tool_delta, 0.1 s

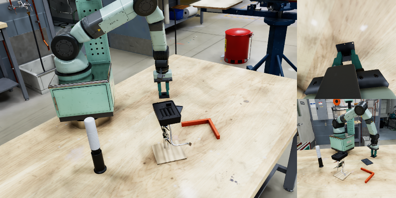R 22 709 1327, 0 100 0, 100 0 1, 29. Camera 727, -4 49 87, 100 9 0

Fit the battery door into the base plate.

R500500500500500500492
